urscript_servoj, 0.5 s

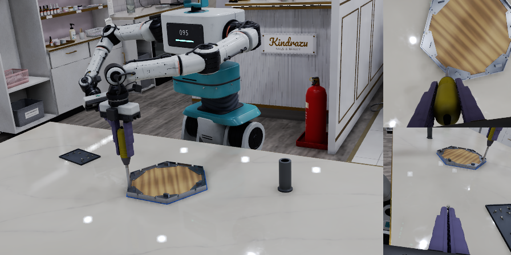R joints 61 83 -100 101 -23 47 -114, 363 -252 84, 15 85 -51, 98 -17 0, 2. L joints 85 16 -85 47 84 -90 43, 620 169 141, 0 0 -100, -21 98 0, 34. Torso joints 365. Base. Camera 1464 1359 721, -66 -68 -34, -70 71 -7
servoj([1.0679, 1.4470, -1.7463, 1.7681, -0.3995, 0.8246, -1.9821]) # right
rq_move(252) # right
servoj([1.4848, 0.2750, -1.4848, 0.8183, 1.4682, -1.5632, 0.7520]) # left
rq_move(187) # left
set_torso([0.365])
set_base([0.000, 0.000, 0.0000])

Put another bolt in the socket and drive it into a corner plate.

servoj([1.0187, 1.4319, -1.7135, 1.7488, -0.3918, 0.8228, -2.0025]) # right
rq_move(255) # right
servoj([1.4667, 0.2729, -1.4762, 0.8142, 1.4567, -1.5507, 1.8354]) # left
rq_move(207) # left
set_torso([0.373])
